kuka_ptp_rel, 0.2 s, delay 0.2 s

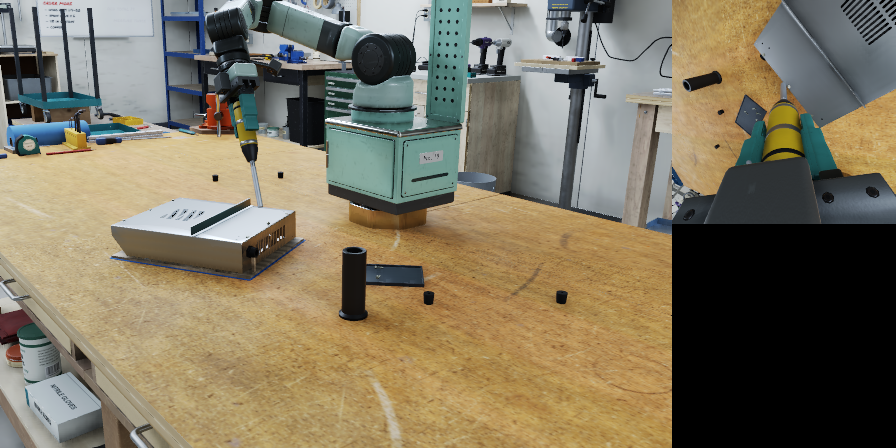R joints 75 73 91 127 119 -56 -131, 381 -27 1011, 10 46 -88, -4 -88 -47, 36. Camera 1094 1133 1217, -61 -74 -29, -77 63 1

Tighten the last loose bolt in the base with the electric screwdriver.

PTP_REL {A1 0.65, A2 0.06, A3 -1.69, A4 2.08, A5 -3.60, A6 2.32, A7 1.95}
GRIP(25.9)
